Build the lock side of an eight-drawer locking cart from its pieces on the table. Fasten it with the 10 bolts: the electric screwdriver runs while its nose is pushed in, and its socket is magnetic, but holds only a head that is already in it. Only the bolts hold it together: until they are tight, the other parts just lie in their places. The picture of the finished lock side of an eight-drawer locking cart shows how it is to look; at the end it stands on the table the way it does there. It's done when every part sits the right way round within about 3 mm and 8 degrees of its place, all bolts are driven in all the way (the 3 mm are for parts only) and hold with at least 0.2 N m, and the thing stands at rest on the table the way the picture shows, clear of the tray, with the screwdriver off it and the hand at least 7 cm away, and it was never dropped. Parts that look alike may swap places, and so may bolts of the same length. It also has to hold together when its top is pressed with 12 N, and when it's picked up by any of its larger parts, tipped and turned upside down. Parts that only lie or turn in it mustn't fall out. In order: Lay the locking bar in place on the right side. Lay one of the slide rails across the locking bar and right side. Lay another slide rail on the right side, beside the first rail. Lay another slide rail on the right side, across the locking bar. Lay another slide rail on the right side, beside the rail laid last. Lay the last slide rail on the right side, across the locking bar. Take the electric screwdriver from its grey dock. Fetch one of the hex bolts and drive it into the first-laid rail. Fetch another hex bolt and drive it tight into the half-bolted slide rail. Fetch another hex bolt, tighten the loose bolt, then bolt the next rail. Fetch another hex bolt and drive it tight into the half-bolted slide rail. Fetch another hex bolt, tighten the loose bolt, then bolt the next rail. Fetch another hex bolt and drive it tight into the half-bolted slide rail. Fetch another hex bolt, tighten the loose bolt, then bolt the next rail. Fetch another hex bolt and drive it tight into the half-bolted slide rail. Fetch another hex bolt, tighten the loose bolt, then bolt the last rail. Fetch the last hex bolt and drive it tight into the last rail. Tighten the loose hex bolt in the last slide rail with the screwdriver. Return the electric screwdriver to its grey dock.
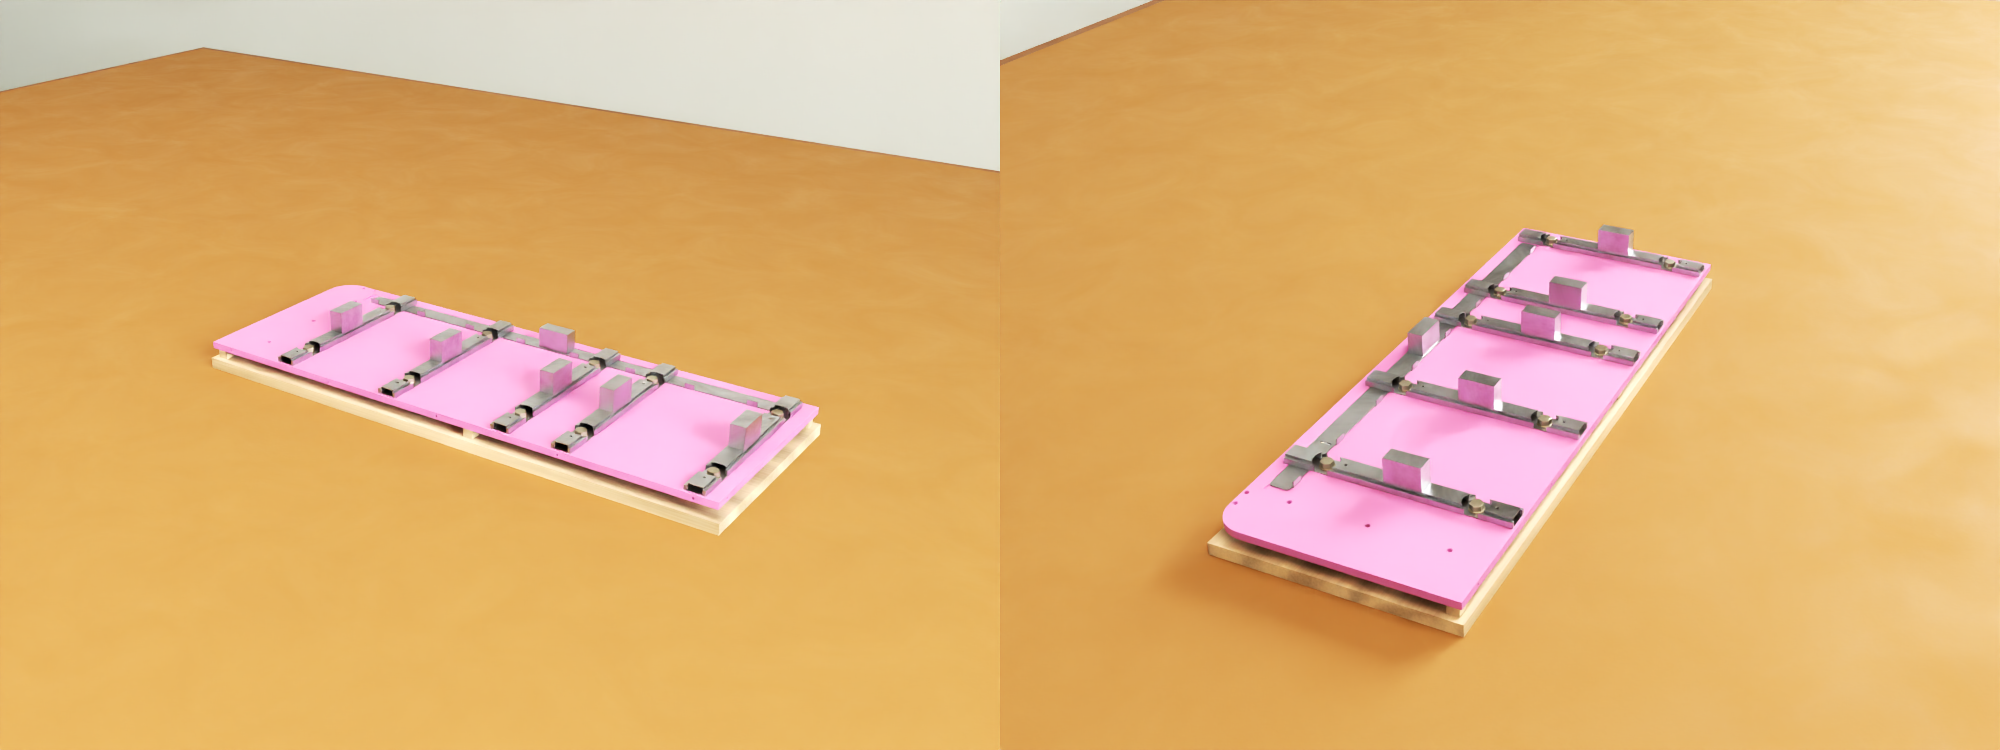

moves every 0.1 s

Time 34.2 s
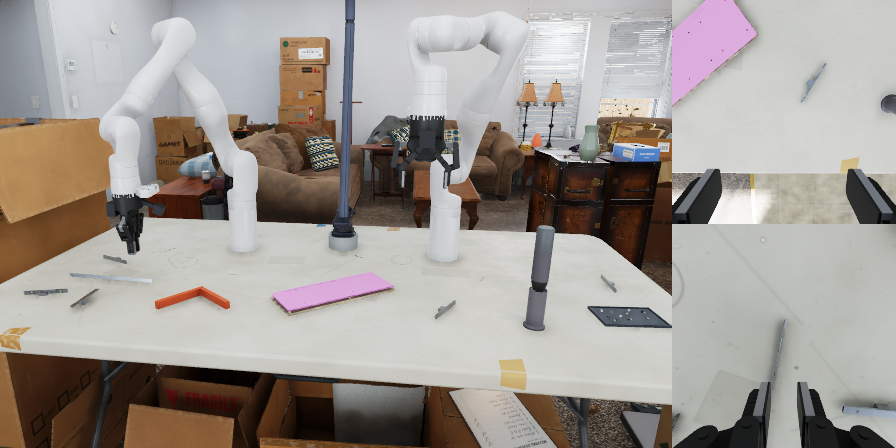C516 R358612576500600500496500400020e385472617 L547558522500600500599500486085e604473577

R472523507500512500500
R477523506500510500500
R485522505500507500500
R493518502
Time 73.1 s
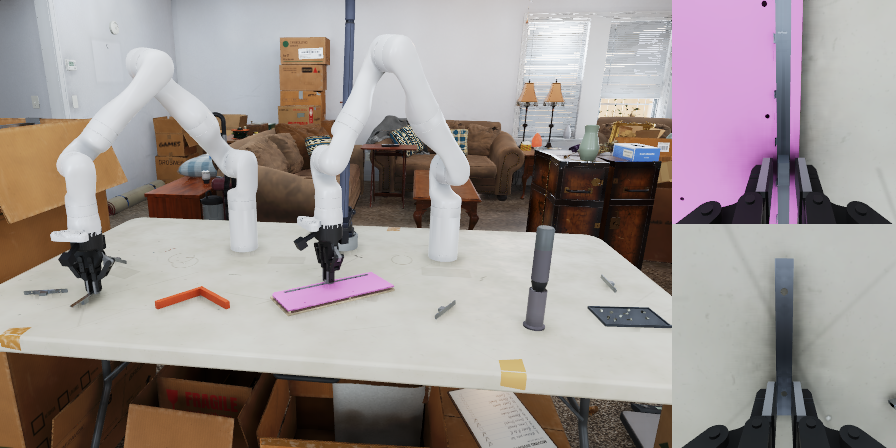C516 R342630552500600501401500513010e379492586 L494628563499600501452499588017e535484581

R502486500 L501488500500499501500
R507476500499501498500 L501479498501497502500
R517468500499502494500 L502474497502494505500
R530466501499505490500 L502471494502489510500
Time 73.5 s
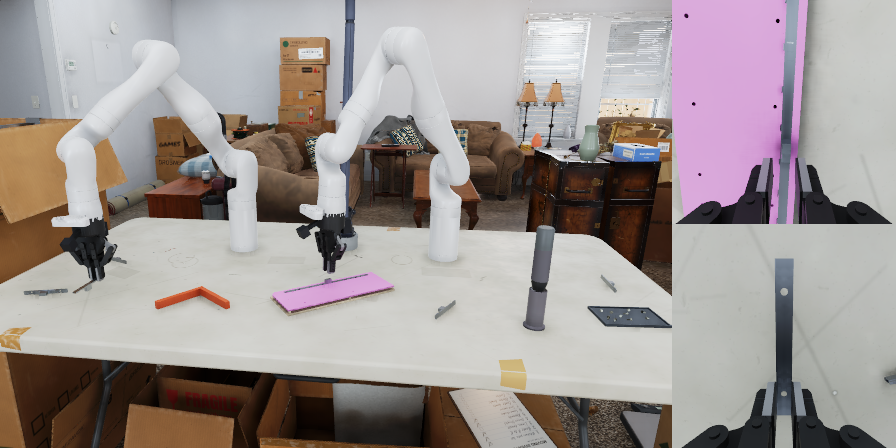C516 R347619552505600499401505515010e382487591 L494619562494600502447495585017e541479583

R542469501499506487500 L504475495503486513500
R549474501499507485500 L504477493505483515500
R552477503500508483500 L504480493507482516507
R553478504501509482500 L504482493508482516500
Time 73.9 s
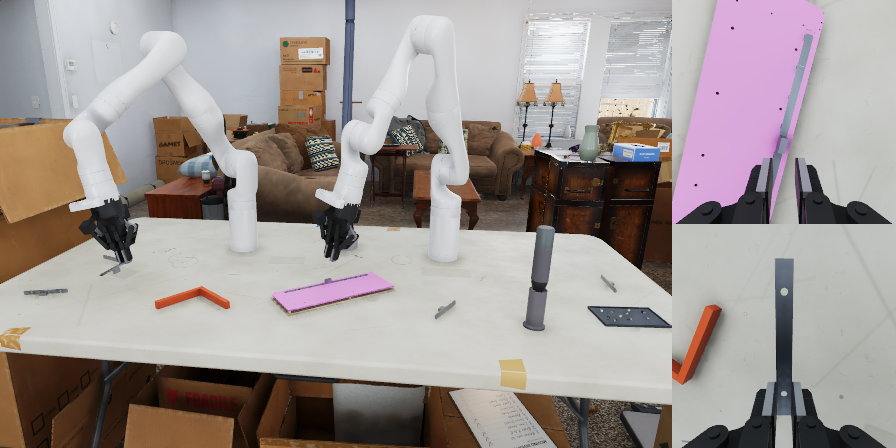C516 R367608552525597497407525525010e385480598 L496610560473596505431477569017e559473582

R553477502500508482500 L503483493509483517500
R554478501501508482500 L503484492510483517500
R554479501501508482500 L504484492511483516500
R554480502502507482500 L504484493512483516500
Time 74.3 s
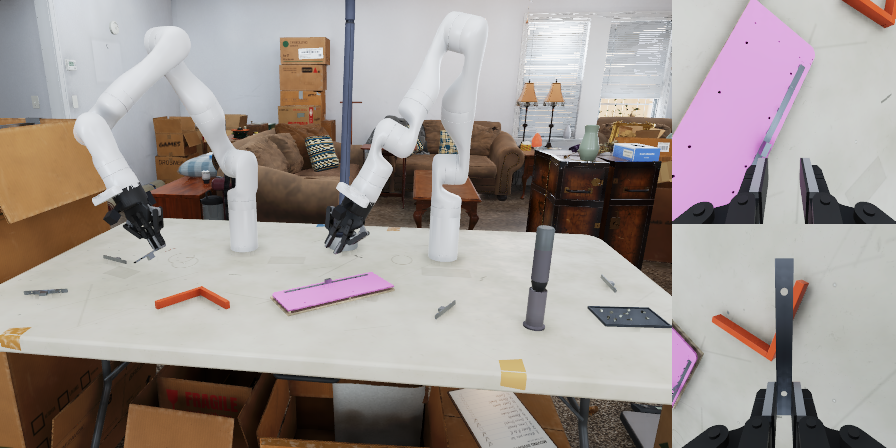C516 R389599552547588493419546536010e386477603 L497603557451587508425453546024e578472575

R554481503502507482500 L504484493513484516500
R556481502502507481500 L504485492514485516500
R555481502503507481500 L505485492515486517500
R555481501503507481500 L505485492516487517500
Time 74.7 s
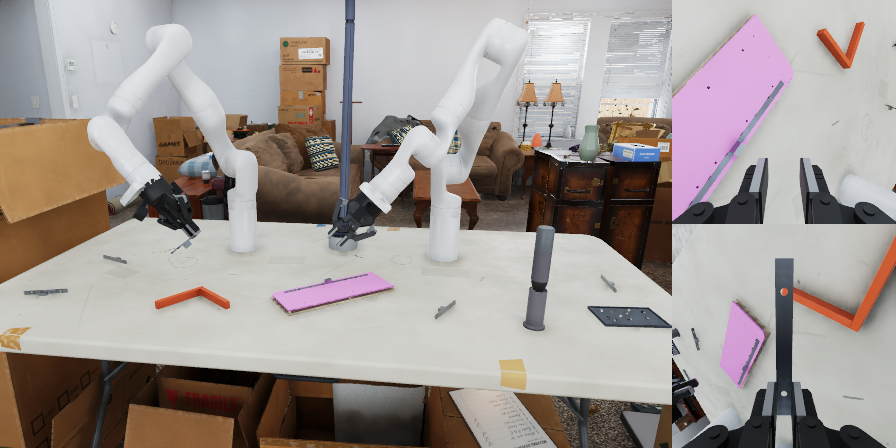C516 R409591553565575491434562544010e387476605 L499598554434574510429433522024e600479566

R555482502504506482500 L505484493516487516500
R555482502504506482500 L504483492517488516500
R555483503504506481500 L504483492518489516500
R554483502505505481500 L504484493518490516500
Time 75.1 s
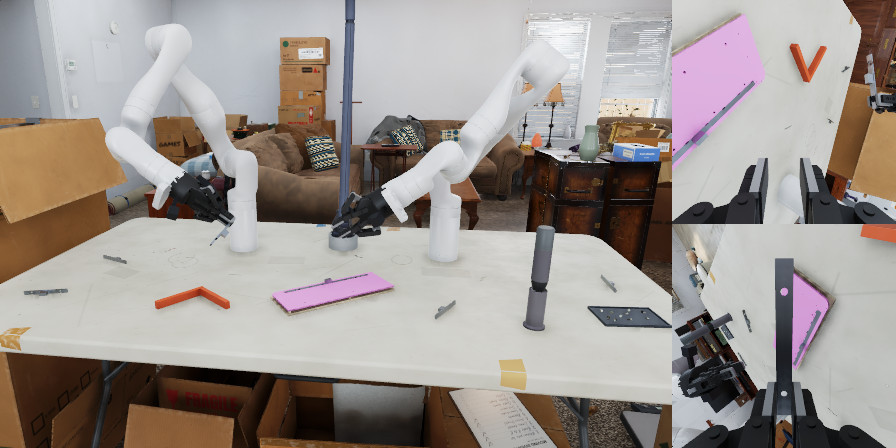C516 R431584553581557488456573552010e387476605 L501591551418556512443418493024e621492557

R554483502505504481500 L504484494519491516500
R555483502505504481500 L505484494520492516500
R555483503506504481500 L505484492520493515500
R555482502506504482500 L504484492520494515500
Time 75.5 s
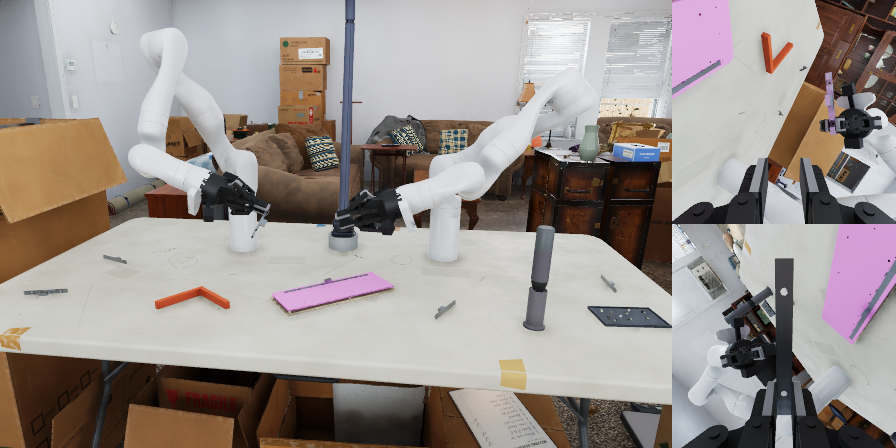C516 R456575553594532487482577561010e385479600 L503584548406531514466415460024e637508552

R555482502506503482500 L503484492520495515500
R554483502506502482500 L503484493520496515500
R550484502506502482500 L500484494519497514500
R543487503505502485500 L496487495516499512500e510537488
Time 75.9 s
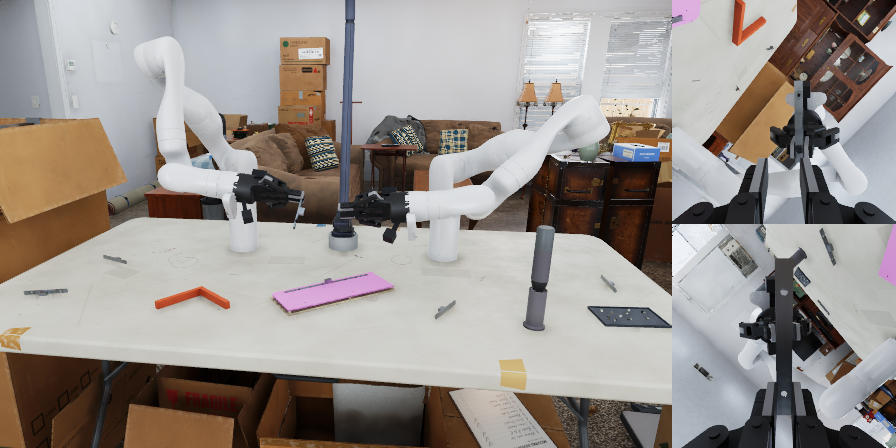C516 R477568554599510486502574567010e385486589 L504577546401507514485425436024e645524548

R533491503504501488500 L491491497512500509500
R522494502503501492500 L489495500506500505500
R513497501502501495500 L490498502
R506499501
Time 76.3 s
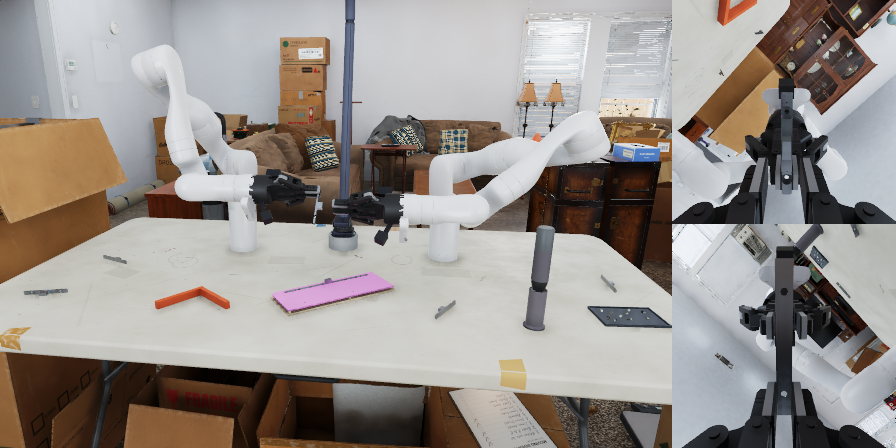C516 R486566554599500485510571570010e386492582 L500575546401500515489430430024e645532543

hold
hold
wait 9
L500500500501500500500
hold
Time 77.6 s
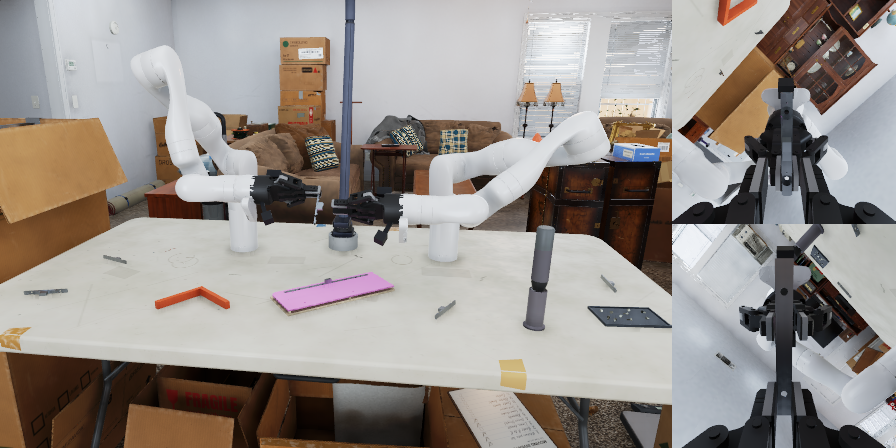C516 R486566554599500485510571570010e386493581 L500575546401500515490430430024e645533543

hold
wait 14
L498500500
L494500500
L489499501
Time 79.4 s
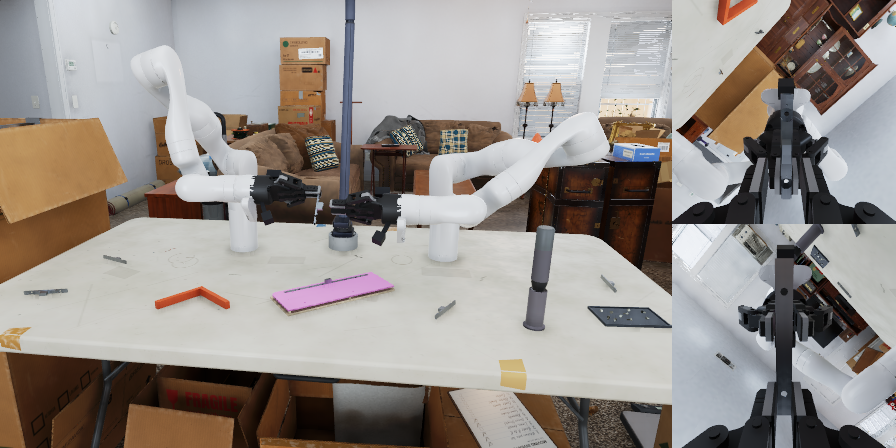C516 R486566554599500485510571570010e386493581 L498575546401500515489430429024e644533543

L485499501500500501500
L484499502
L486500501
L491499501
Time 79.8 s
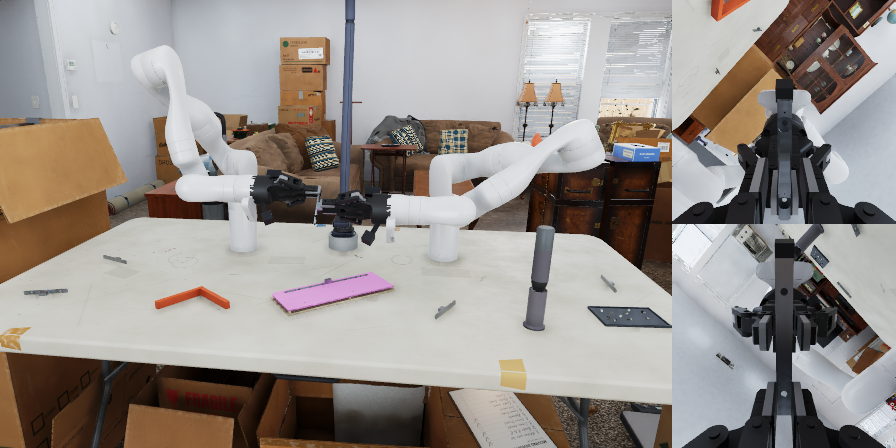C516 R486566554599500485510571570010e386493581 L493575546401499515490430429024e640537539

hold
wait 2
L500500500500500500476
hold
hold
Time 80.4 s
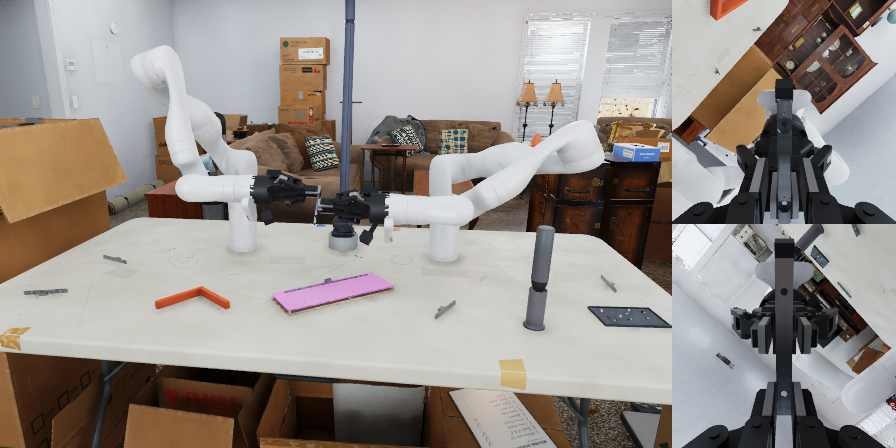C516 R486566554599500485510571570010e386493581 L491575546401499515490430429024e640538538

hold
hold
hold
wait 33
R500500500500500500516
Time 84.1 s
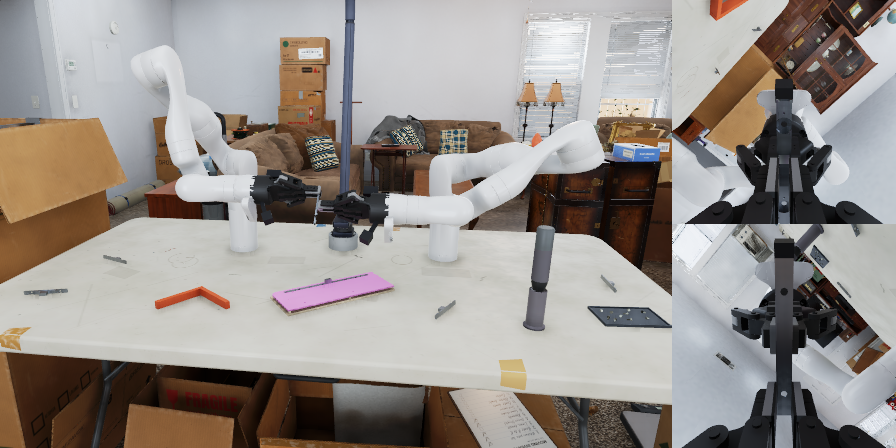C516 R486566554599500485510571570010e386493581 L491575546401499515490430429006e640538538

hold
hold
hold
hold
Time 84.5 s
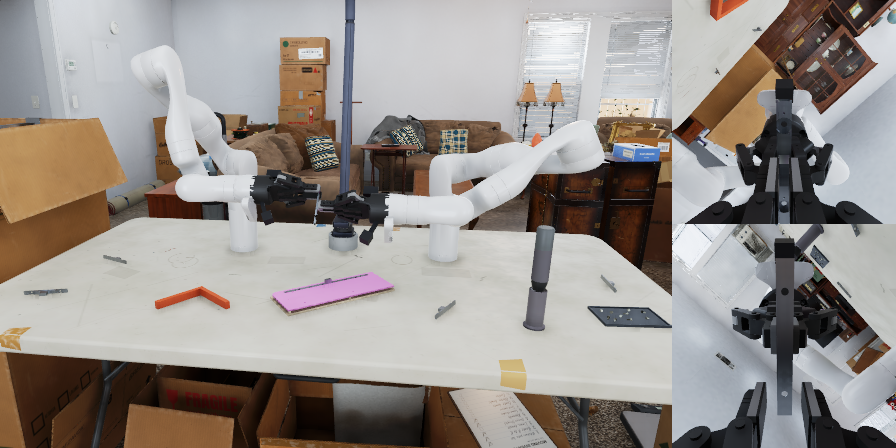C516 R486566554599500485510571570027e386493581 L491575546401499515490430429006e640538538

R495500501
R489499502
R478500503498500501500 L504500499
R468502505497499503500 L509501498
